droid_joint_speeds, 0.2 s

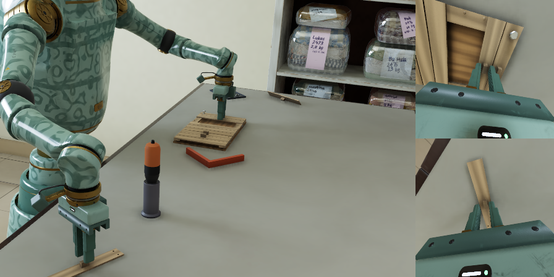R joints 42 58 -18 48 91 -104 -54, 440 -652 35, 0 0 -100, -87 50 0, 20. L joints 44 55 -45 96 96 -108 64, 470 364 31, 0 0 -100, 1 100 0, 18. Torso joints 289. Base. Camera 897 -1514 643, -23 91 -34, 96 26 6

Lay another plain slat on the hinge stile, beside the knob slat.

[0.07, -0.12, -0.04, -0.24, -0.16, 0.17, -0.19, 0.82, 0.09, 0.07, -0.01, 0.10, 0.15, -0.12, 0.11, 0.84, 0.000, 0.000, 0.000, 0.00]
